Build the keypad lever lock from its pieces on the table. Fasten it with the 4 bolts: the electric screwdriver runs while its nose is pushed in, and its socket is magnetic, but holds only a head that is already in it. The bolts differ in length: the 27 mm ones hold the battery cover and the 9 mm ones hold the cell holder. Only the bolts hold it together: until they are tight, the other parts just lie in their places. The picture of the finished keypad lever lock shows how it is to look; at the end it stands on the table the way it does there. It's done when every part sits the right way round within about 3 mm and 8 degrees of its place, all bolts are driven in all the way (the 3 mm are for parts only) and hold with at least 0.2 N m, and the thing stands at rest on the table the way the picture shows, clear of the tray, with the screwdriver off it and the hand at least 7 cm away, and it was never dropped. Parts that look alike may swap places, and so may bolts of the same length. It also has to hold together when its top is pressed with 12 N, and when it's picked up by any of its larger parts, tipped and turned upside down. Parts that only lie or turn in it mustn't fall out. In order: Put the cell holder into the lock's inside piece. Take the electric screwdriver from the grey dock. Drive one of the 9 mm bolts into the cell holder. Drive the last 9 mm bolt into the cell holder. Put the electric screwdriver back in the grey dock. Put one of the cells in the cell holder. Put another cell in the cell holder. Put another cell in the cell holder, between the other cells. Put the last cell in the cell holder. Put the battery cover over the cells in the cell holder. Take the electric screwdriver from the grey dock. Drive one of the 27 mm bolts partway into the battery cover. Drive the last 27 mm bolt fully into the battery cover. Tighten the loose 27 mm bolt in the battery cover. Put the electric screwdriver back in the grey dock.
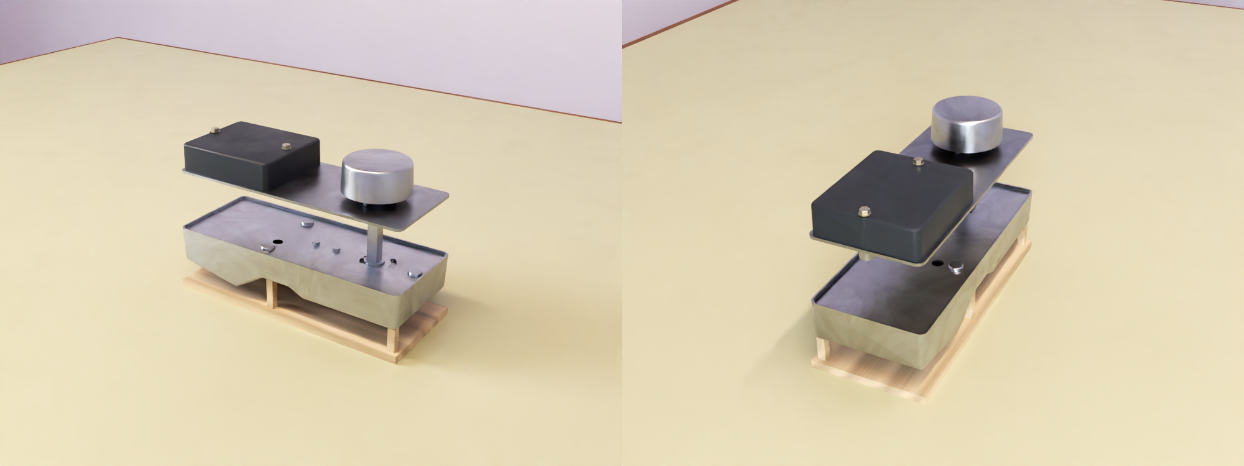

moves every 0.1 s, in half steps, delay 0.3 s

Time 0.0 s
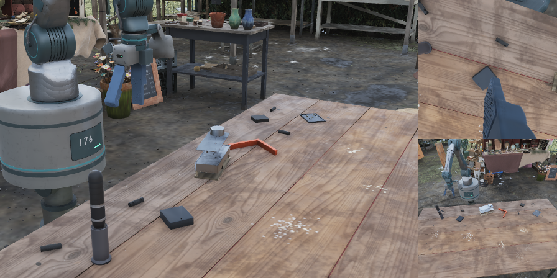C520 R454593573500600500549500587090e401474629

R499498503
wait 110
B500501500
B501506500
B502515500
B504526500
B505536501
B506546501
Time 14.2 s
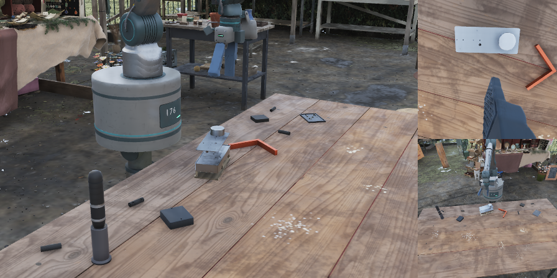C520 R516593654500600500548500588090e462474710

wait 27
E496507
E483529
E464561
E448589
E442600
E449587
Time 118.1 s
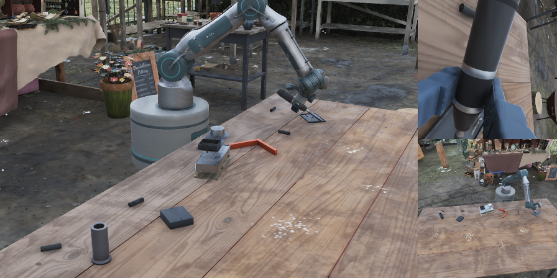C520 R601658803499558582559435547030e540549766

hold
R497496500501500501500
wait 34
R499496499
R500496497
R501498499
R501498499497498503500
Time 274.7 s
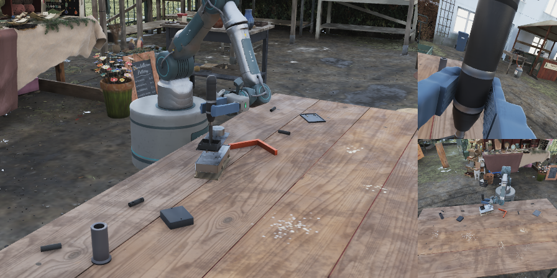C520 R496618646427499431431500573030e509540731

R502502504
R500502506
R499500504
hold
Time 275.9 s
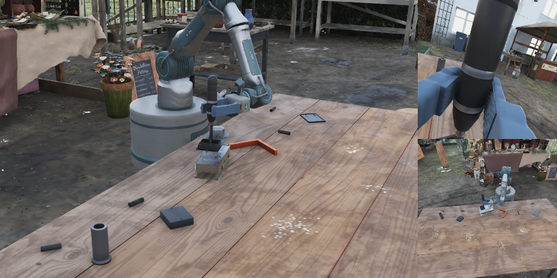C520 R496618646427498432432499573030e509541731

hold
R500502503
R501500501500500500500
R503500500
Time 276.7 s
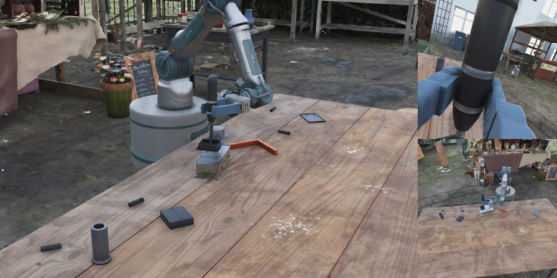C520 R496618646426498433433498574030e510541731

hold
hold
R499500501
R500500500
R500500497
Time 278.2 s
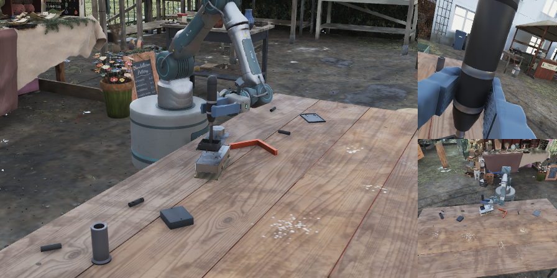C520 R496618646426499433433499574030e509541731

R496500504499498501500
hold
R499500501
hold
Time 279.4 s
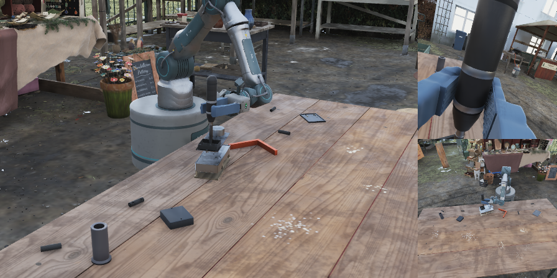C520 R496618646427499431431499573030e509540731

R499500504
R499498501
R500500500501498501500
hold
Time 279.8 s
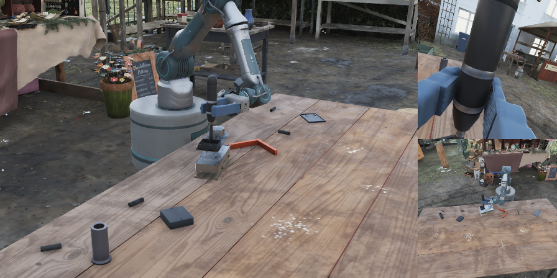C520 R496618646428499430430500572030e509540731

hold
hold
hold
R498500504500502500500
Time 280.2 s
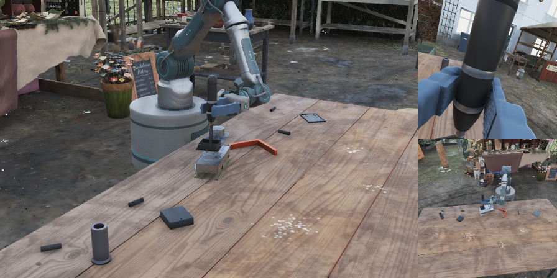C520 R496618646429499430430499571030e509540731

R498500504500506500500
R500500503500508500500
R499500501500504500500
R499500501500496500500
R499500501499492499500
R500500503
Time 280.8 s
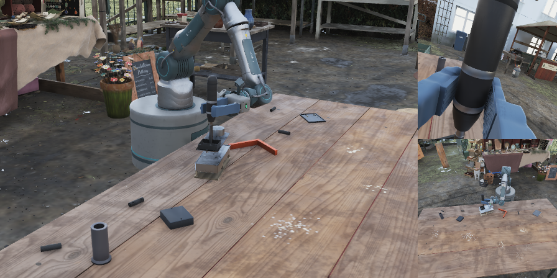C520 R496618646426499433433498574030e509541731

hold
hold
R501500501500498500500
R500500503
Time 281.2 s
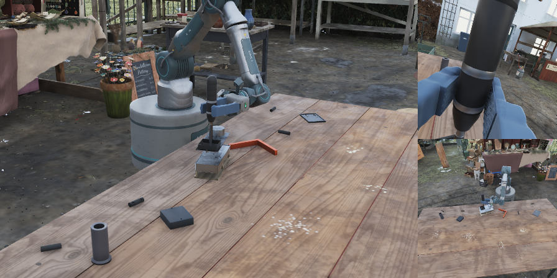C520 R496618646429499430430499571030e509540731

R499500501500500500500
R497500503500506500500
R498500504500508500500
hold
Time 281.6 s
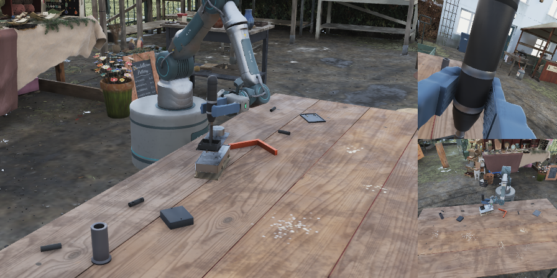C520 R496618646429499430430499571030e509540731

R497500503500496500500
R499498504500492500500
R500500503
hold
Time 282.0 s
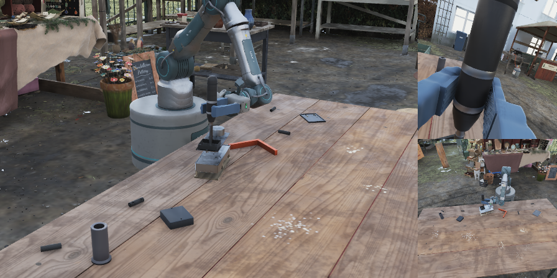C520 R496618646428499430430499572030e509540731

R500500503501498501500
hold
R500500503
R498500504501502499500
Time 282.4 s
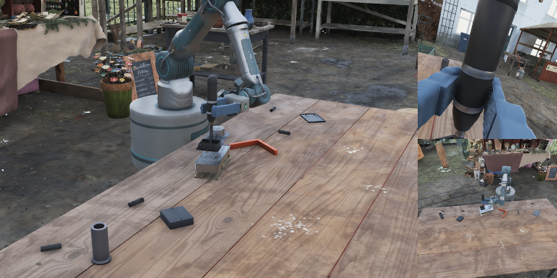C520 R496618646429498429429499571030e509540731

R498500504501504499500
R500500506500508500500
hold
R501500501500498500500
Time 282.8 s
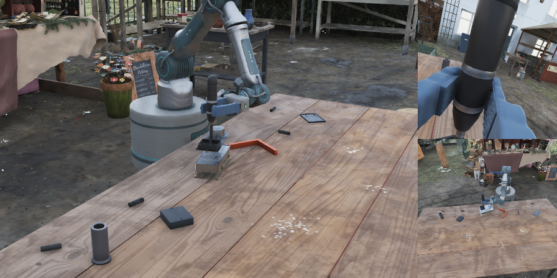C520 R496618646429498430430499571030e509540731

R500500500501492499500
R500500503
hold
hold
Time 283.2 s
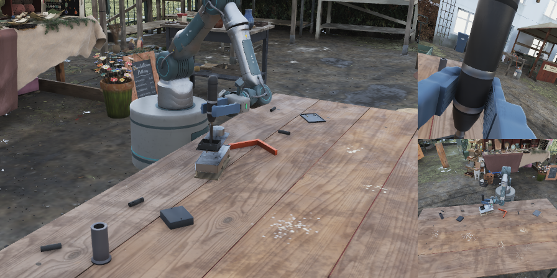C520 R496618646429498430430499571030e509540731

R500500503
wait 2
R499500501500504500500
R499500501500508500500
hold
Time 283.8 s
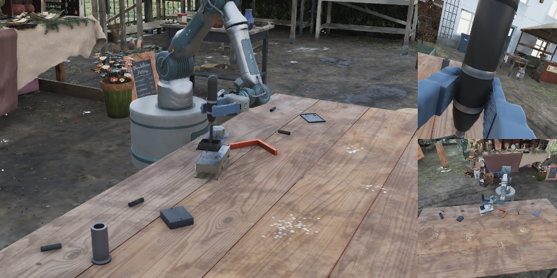C520 R496618646429498429429499571030e509540731

R497500500499500499500
R496500501499494499500
R497498503499494499500
hold
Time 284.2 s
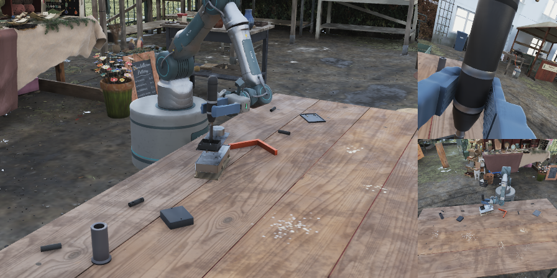C520 R496618646427498432432498573030e509541731

hold
hold
hold
hold
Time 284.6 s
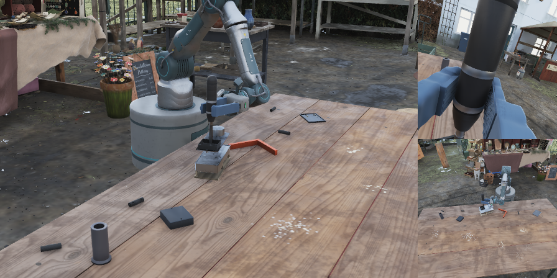C520 R496618646429499430430499571030e508540731

hold
hold
hold
hold
R499498501500502500500
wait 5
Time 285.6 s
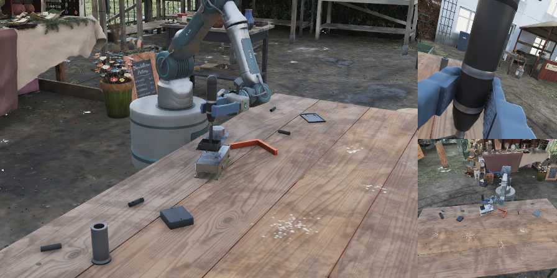C520 R496618646428499430430499572030e508540731

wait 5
R500500503
R499502501
hold
R499500501
hold
hold
hold
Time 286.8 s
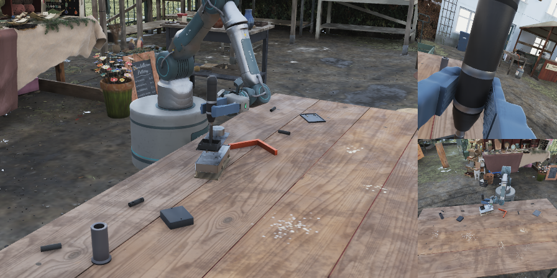C520 R496618646428499430430499572030e509540731

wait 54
R499502501
hold
hold
R499502501
hold
hold
R499502501
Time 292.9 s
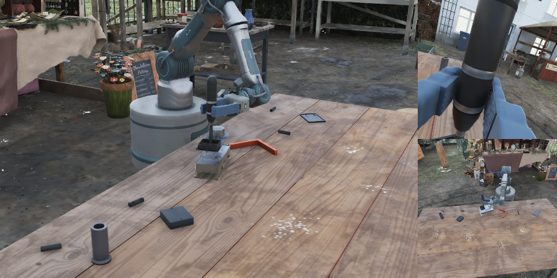C520 R496618646428499430430499572030e509540731

hold
hold
hold
R499502501
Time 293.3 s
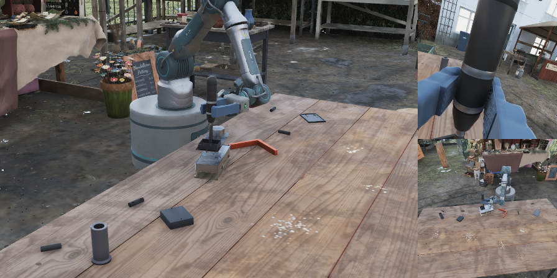C520 R496619646428499430430499572030e509540731

hold
hold
R499502501
hold
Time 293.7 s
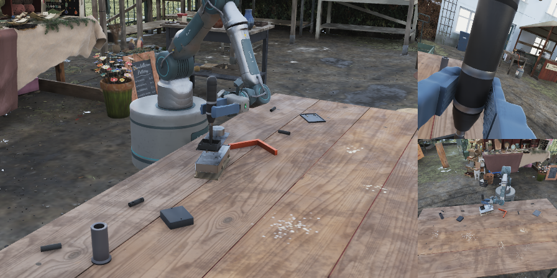C520 R496619646428499430430499572030e509540731

hold
R499502501
hold
hold
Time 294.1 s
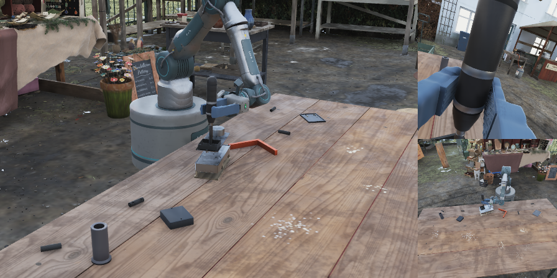C520 R496619646428499430430499572030e509540731

R500502503
hold
R499504501
hold
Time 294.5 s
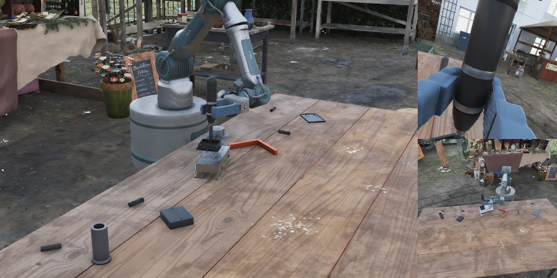C520 R496619646428499430430499572030e509540731

R499502501
hold
hold
hold
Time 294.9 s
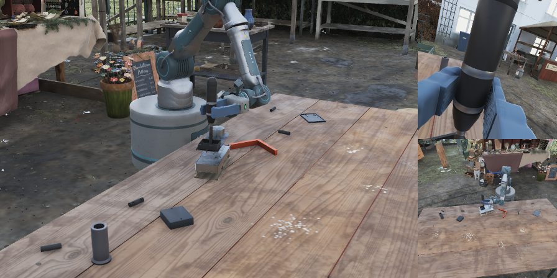C520 R496619646428499430430499572030e509541731

R499504501
hold
R499502501
hold
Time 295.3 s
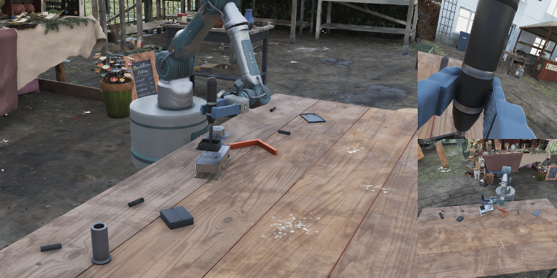C520 R496619646428499430430499572030e509541731

hold
hold
R499502501
hold
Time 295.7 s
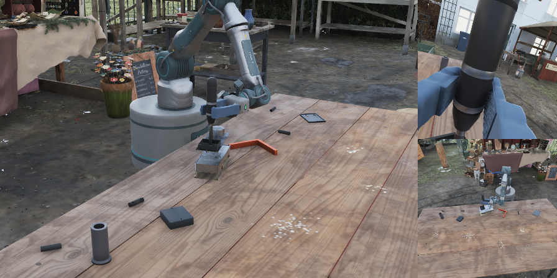C520 R496619646428499430430499572030e509541731

hold
R499502501
hold
hold
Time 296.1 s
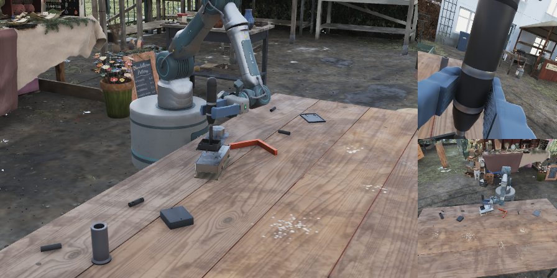C520 R496620646428499430430499572030e509541731

hold
R499504501
hold
R500502500
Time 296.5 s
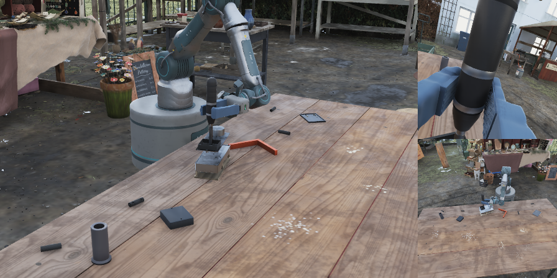C520 R496620646428499430430499572030e509541731

hold
hold
hold
R499502501
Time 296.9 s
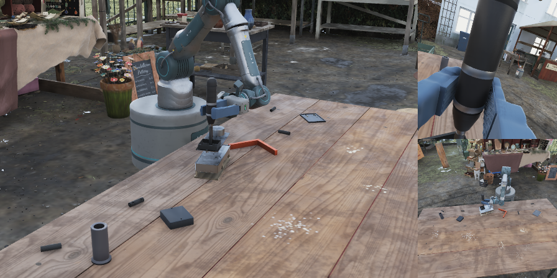C520 R496620646428499430430499572030e509541730

hold
hold
hold
R499500501
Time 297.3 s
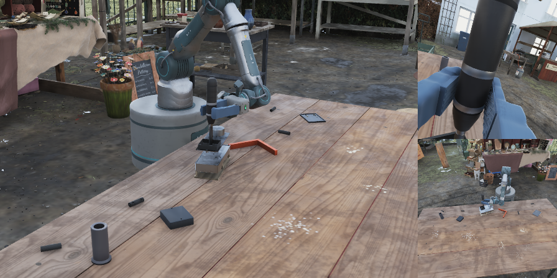C520 R496620646428499430430499572030e509541730

R499496501
R499492501
R500486503
R501480501
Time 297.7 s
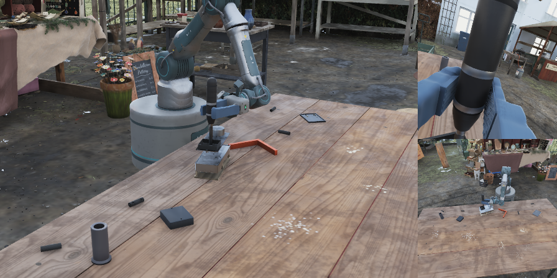C520 R496619646428499430430499572030e509541731

R501468501
R500464503
R500476503
hold
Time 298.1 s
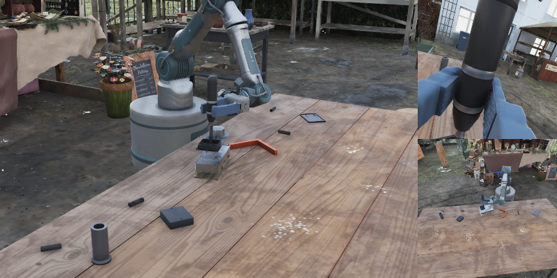C520 R496616645428499430430499572030e508539732

R499496501499500501500
hold
hold
hold
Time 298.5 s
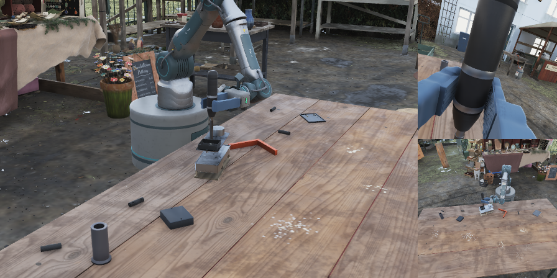C520 R496614645428499430430499572030e507538733

hold
hold
R500496503
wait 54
R500486503
R499472504
R497456506
R497444506
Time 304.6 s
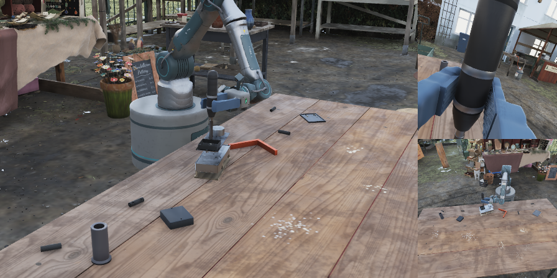C520 R496613645428498430430498572030e507537733

R498446504
R500458503
R501474501
hold
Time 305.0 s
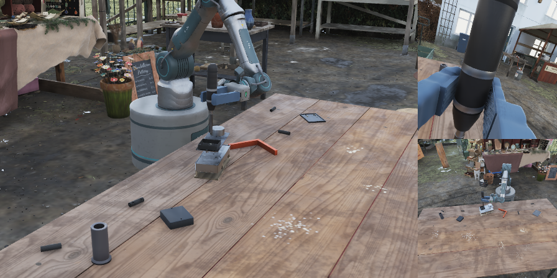C520 R496605646428499430430498572030e503532738

hold
hold
hold
hold
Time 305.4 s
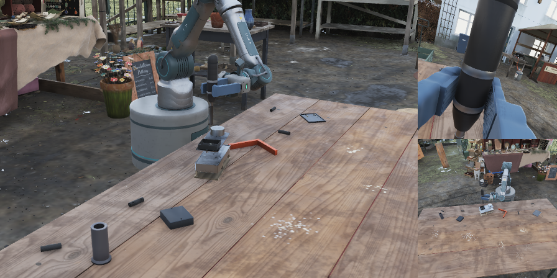C520 R496601646428498430430499572030e502531739

B500497500
B500487500
B500473500
B500458500
R494498497 B500447500
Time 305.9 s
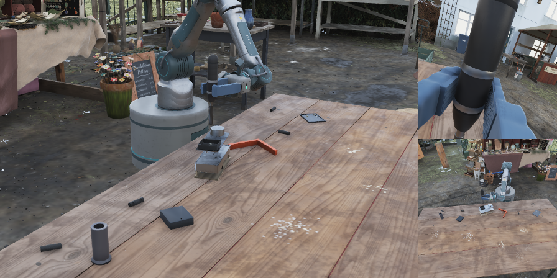C520 R496601645428498430430499572030e501531738

B499439501
B499435501
B500435500
B500438500
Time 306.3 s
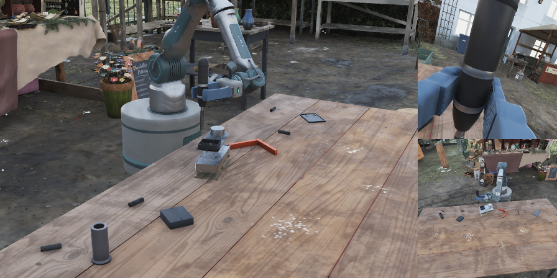C520 R486601627428498430430499572030e492531720

B500446500
B500456500
B500470500
B500485500
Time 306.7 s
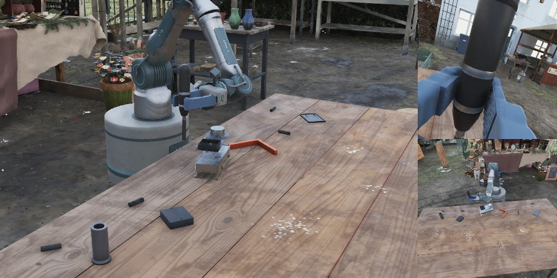C520 R474602605428498430430498572030e480531699

hold
hold
hold
hold
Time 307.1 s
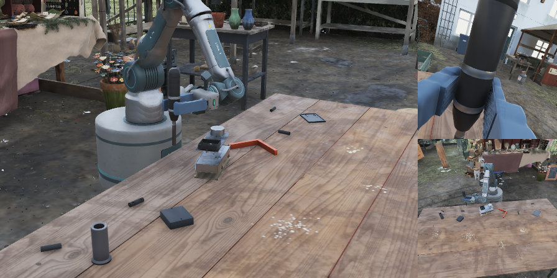C520 R470601598428498430430499572030e476531692

hold
hold
hold
hold
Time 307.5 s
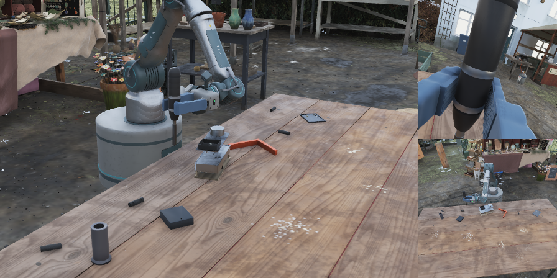C520 R470601598428498430430499572030e476531692

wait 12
R496496496
R488498479500504497500
R476502454502506496500
R465506430501506496500
R458508417503506497500
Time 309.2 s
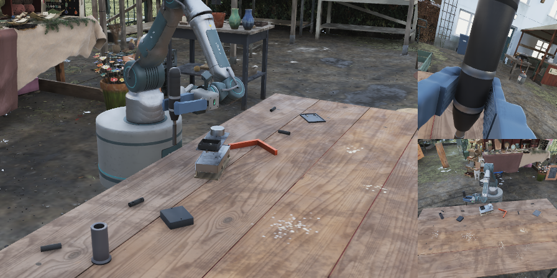C520 R469602596428499431431499572030e476532691

R455508411503504497500
R454506408503502497500
R455504407503502497500
R458504407
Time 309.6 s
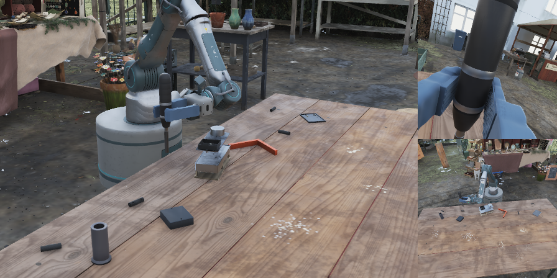C520 R462604582425502434434499575030e473537681

R459504408501500499500
R459504409
R456504406500498500500
R456506403
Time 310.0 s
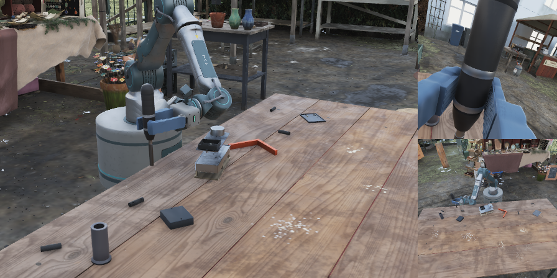C520 R454606563423504436436498577030e470545670

R456506403499496501500
R458504404496496502500
R454502405494494503500
R453502407494494503500
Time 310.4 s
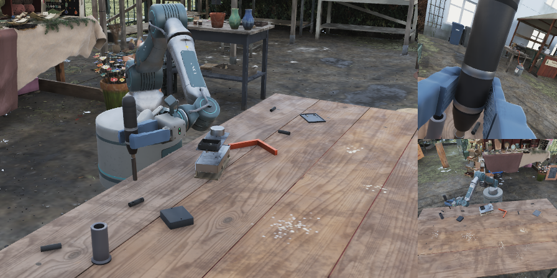C520 R445608543423505436436497577030e465556659

R456504413492494503500
R465512429492496503500
R480524460493496502500
R494526486
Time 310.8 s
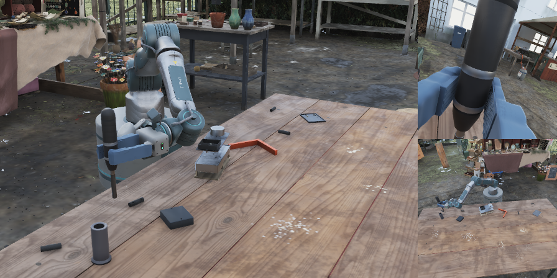C520 R435610523424502435435498576030e461571649

R499512501
R499500504
hold
hold
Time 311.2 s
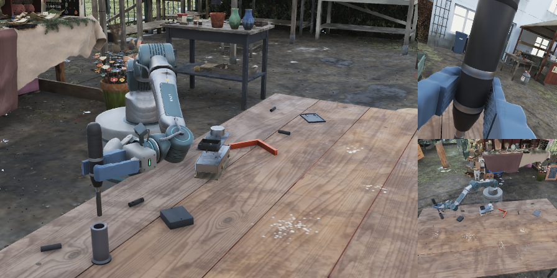C520 R432615516426499433433500575030e459580645

hold
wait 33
R497504503
R492518503500500500500
R490536502
